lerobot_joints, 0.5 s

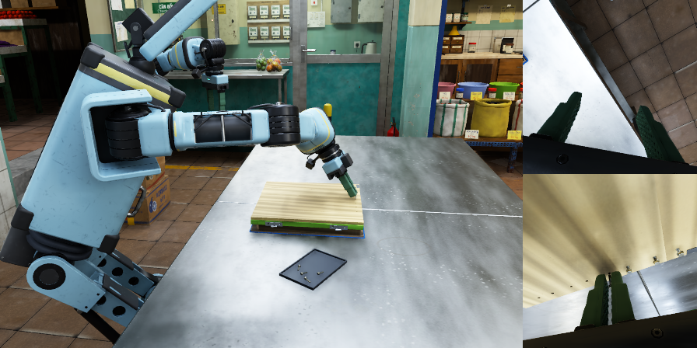R joints 121 15 -109 67 -114 77 -78, 691 -171 66, 39 -35 -85, 67 74 0, 6. L joints 148 65 -96 123 -69 100 -105, 399 302 267, 0 0 -100, -28 96 0, 66. Torso joints 364. Base. Camera 37 -1216 563, 31 89 -34, 94 -34 -3
{"right_j1.pos": 120.8, "right_j2.pos": 14.5, "right_j3.pos": -109.2, "right_j4.pos": 66.9, "right_j5.pos": -114.4, "right_j6.pos": 77.2, "right_j7.pos": -78.0, "right_grip.pos": 5, "left_j1.pos": 148.1, "left_j2.pos": 65.4, "left_j3.pos": -95.6, "left_j4.pos": 122.8, "left_j5.pos": -69.5, "left_j6.pos": 100.3, "left_j7.pos": -105.4, "left_grip.pos": 60, "t1.pos": 364.0, "forward.pos": 0.0, "left.pos": 0.0, "turn_left.pos": 0.0}

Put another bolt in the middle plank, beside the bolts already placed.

{"right_j1.pos": 120.4, "right_j2.pos": 14.4, "right_j3.pos": -109.3, "right_j4.pos": 66.7, "right_j5.pos": -114.7, "right_j6.pos": 76.9, "right_j7.pos": -77.7, "right_grip.pos": 0, "left_j1.pos": 148.1, "left_j2.pos": 65.4, "left_j3.pos": -95.6, "left_j4.pos": 122.8, "left_j5.pos": -69.5, "left_j6.pos": 100.3, "left_j7.pos": -105.4, "left_grip.pos": 60, "t1.pos": 364.0, "forward.pos": 0.0, "left.pos": 0.0, "turn_left.pos": 0.0}
